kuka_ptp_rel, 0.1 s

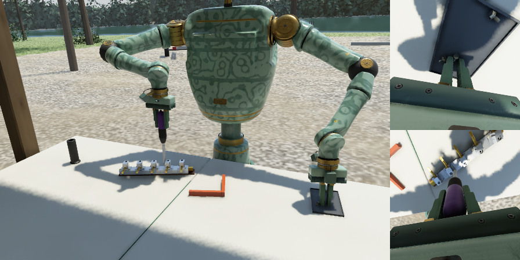R joints 80 48 -102 127 96 -94 110, 331 -183 215, 2 -1 -100, 1 -100 1, 33. L joints 27 67 -71 89 61 -48 -112, 346 452 17, 20 6 -98, -29 96 0, 10. Torso joints 433. Base. Camera 1300 437 618, -84 -41 -35, -42 91 -4

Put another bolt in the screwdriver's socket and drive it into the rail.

R: PTP_REL {A1 0.03, A2 -0.21, A3 0.03, A4 -0.23, A5 0.10, A6 -0.01, A7 -0.03}
R: GRIP(0.0)
L: PTP_REL {A1 0.01, A2 -0.01, A3 -0.01, A4 -0.07, A5 0.05, A6 0.05, A7 -0.09}
L: GRIP(1.9)
